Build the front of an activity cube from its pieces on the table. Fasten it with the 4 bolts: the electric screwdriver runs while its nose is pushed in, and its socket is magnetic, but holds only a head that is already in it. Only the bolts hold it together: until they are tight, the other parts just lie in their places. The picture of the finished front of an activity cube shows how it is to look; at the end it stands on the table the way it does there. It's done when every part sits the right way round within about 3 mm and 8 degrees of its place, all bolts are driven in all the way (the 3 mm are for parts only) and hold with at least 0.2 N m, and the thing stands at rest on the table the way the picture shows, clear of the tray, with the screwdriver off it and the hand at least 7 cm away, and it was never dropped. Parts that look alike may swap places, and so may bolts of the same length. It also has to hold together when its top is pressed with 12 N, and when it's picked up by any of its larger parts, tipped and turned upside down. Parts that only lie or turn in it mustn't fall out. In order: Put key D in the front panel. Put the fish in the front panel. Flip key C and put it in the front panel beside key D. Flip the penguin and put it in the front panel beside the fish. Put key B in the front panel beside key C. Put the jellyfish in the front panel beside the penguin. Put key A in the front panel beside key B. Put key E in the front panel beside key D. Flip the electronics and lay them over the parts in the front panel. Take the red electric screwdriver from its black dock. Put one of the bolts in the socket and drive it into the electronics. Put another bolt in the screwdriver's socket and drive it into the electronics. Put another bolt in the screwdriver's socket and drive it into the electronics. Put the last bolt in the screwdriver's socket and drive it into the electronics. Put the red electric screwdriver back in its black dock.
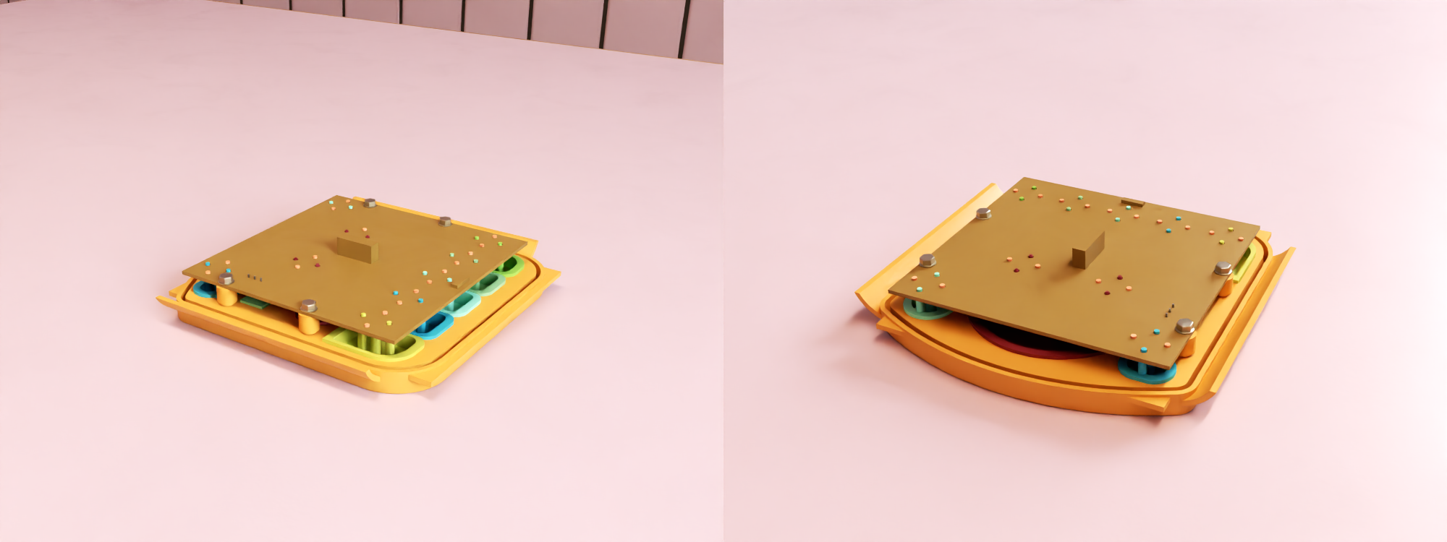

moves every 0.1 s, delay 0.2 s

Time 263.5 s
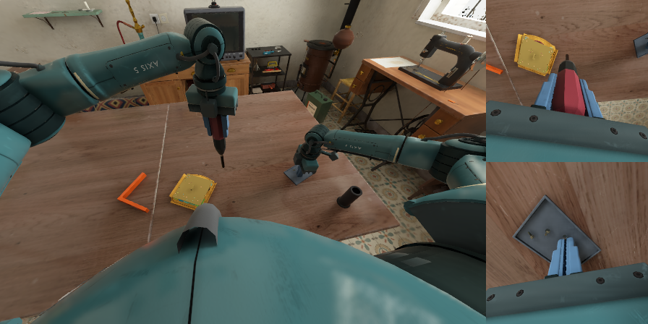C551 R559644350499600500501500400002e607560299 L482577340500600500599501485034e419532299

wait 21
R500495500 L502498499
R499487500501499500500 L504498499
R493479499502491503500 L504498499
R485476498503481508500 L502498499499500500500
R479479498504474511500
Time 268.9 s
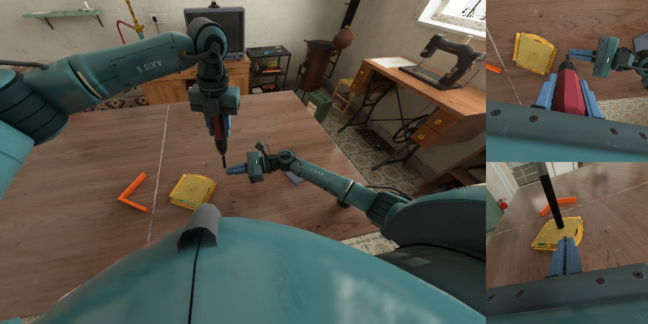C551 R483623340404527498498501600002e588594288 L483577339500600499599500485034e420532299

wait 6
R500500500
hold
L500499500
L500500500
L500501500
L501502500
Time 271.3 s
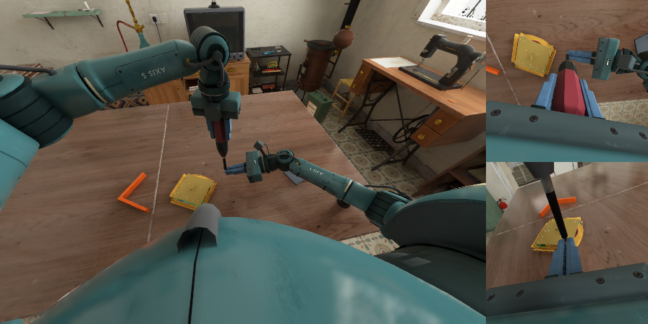C551 R483623340404527498498501600002e588593288 L483580340499600499599501485034e421533299

hold
R500498500501499501500
hold
hold
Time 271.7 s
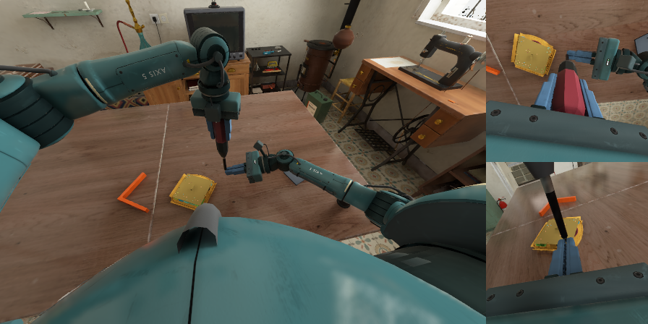C551 R483624340404528498498501600002e588593288 L483580340499600499599501485034e421533300

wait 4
L500502500
L500503500
L500504500
L500504500
hold
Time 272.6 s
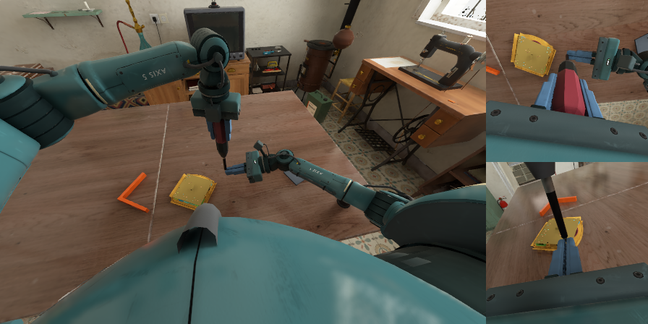C551 R483624340404528497497500600002e588594288 L483581340499600499599500485034e421534299

L500503500
L500503500
hold
hold
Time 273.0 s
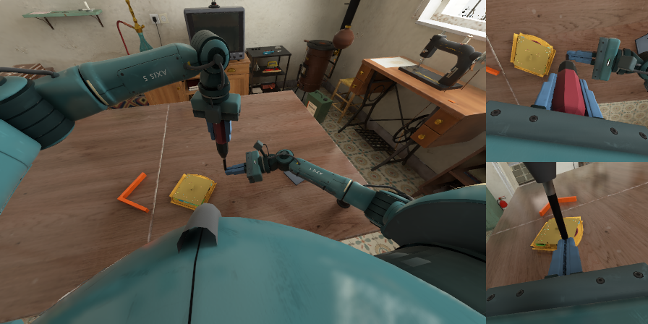C551 R483624340404527498498500600002e588594288 L483582340499600499599501486034e421534299

hold
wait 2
R499498500500500504500
R498497500500500509500
R498497499499500512500
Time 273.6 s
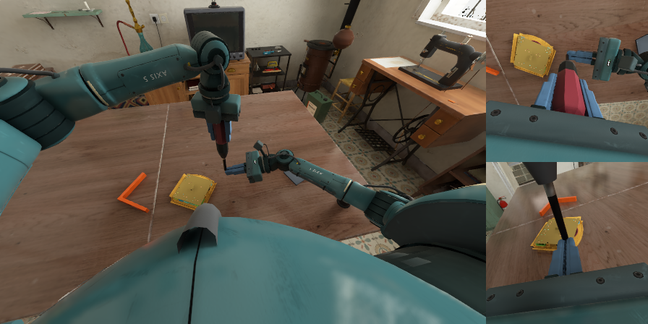C551 R483624340404528497497500600002e588594288 L483582340499600499599501485034e421534300

R498497499500500513500
R497497499500500513500
R497497499500500513500
R497497499500500510500
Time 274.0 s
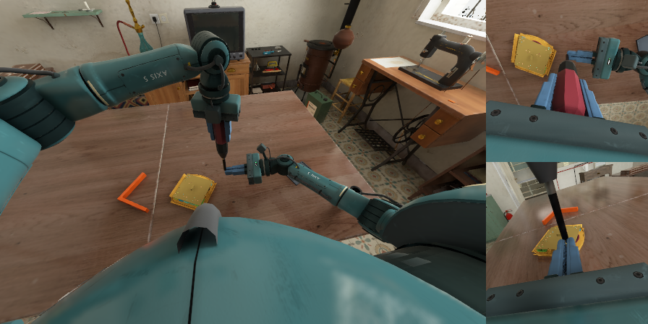C551 R483623340401513498498500600002e583598284 L483582340499600499599501486034e421534300

hold
R499499500
R500501500
R500502499
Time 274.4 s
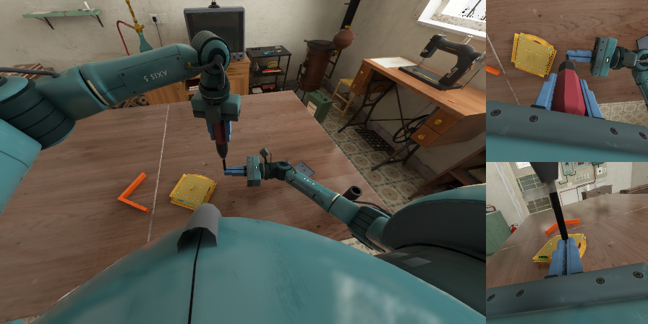C551 R482623340400500498498500600003e579602282 L483582340499600499599501486034e421534300

hold
hold
hold
hold
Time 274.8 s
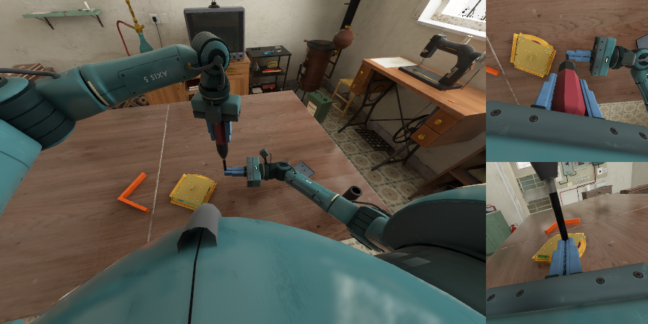C551 R482624340400500498498500600001e578602282 L483582340499600499599501485034e421534300

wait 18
R499499500
R499501500
L500500500
R500501500
R500501500500500500515
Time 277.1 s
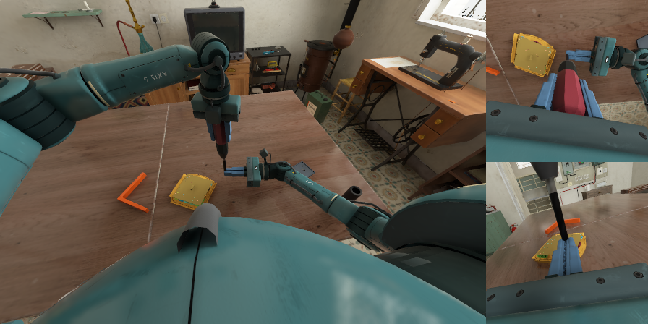C551 R481624340400500498498500600002e578602282 L483582340499600499599501486034e421534300

R500501500500500500506
hold
hold
L497497500
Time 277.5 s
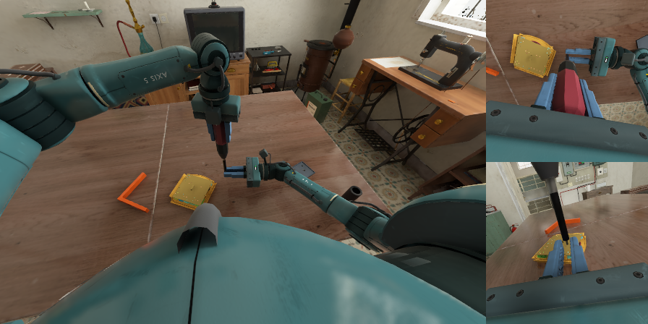C551 R481624340400500498498500600012e577602282 L483583340499600499599501485034e420534299

L491495500
R497502500500500498500 L481495498501500500500
R491502500500500495500 L471499496
R481503499500500491500 L463505495
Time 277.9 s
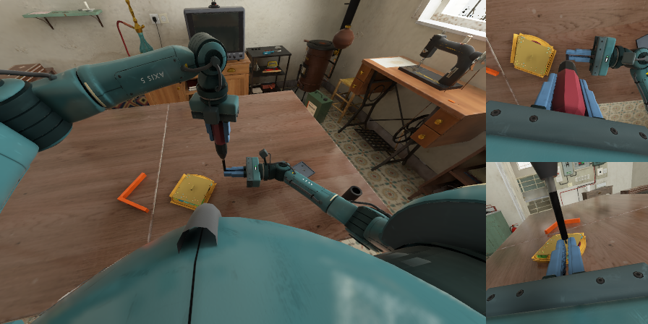C551 R481624340400500498498500600006e577602282 L481582340500600499599500485034e419534299

R471505499500500486500 L457509492
R462507499500500482500 L455510490
R456509499501500479500e486478537 L453510490
R456509500501500479500 L454510492
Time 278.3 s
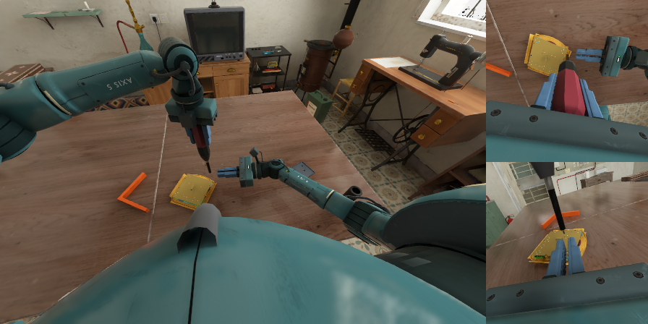C551 R473626339401513497498501600006e576600286 L466584337500600500599500485034e405536293

R461509500501500480500 L458509493
R470508500501500484494 L465508493
R478507501500501488500 L473507495
R485507501500501491500 L482507497
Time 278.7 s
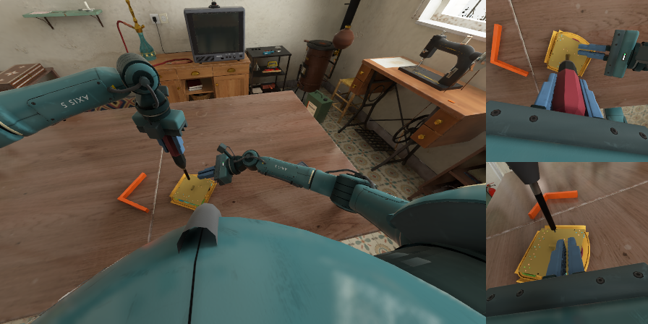C551 R455630339409542497497500600006e567590302 L446589334500600500599500485034e391539283

R489507500500500494500 L488508498
R492509499500500496500 L492510498501500500500
R495511499500500497500 L497510499
R498511499 L500508499
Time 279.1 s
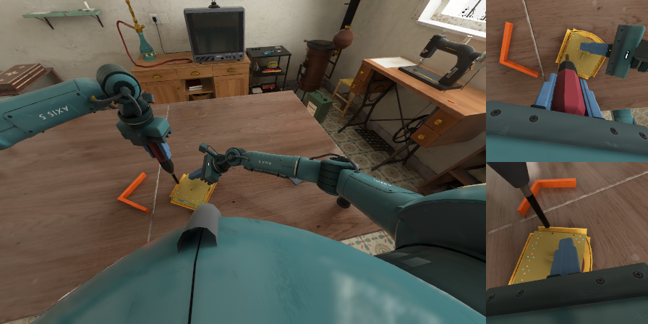C551 R447634339416555498498500600000e558585308 L437593332500600500599500485034e385541277

R500511499
R500508500
hold
R502507500
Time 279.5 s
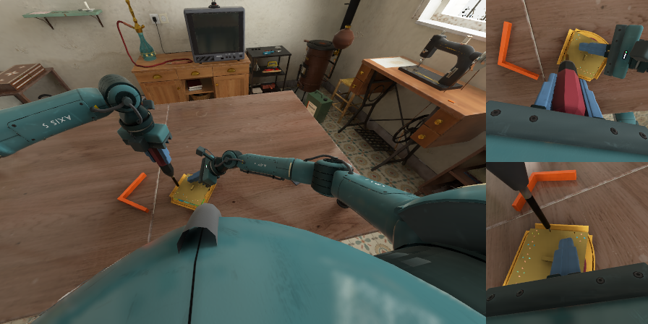C551 R445638339417556498498500600000e555586308 L436597331500600501599500485034e384542276

hold
hold
hold
hold
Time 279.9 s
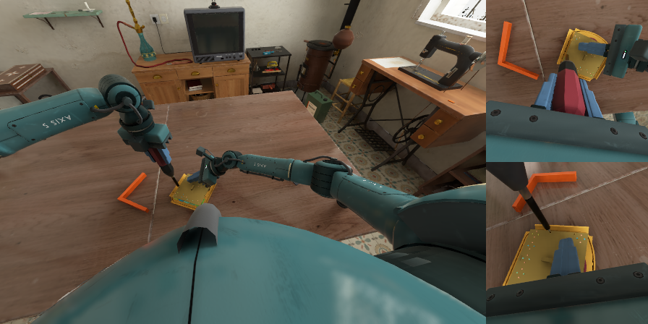C551 R445638339417556498498500600000e555586307 L436597332500600501599500485034e384542277

hold
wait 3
L500500500
hold
L500501500
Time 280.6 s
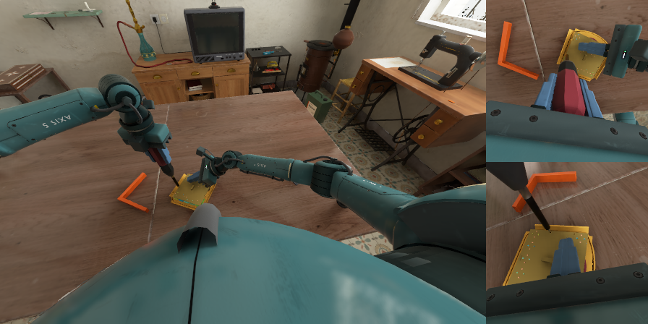C551 R445638339417556498498500600000e555586307 L436597332500600501599500485034e384542277

L500501501
L500501501
L500501501
L500501500
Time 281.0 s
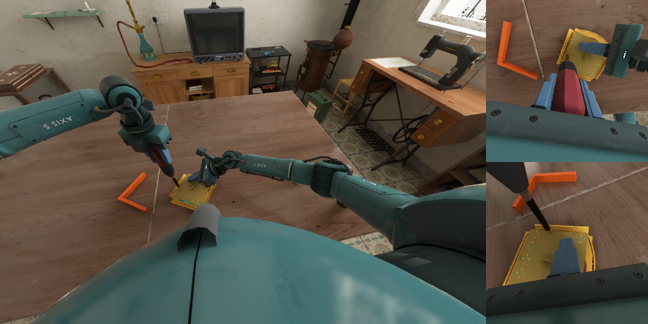C551 R445638339417556498498500600000e555586307 L436598332500600501599500485034e384543277

L500501500
L499501500
hold
L500501500
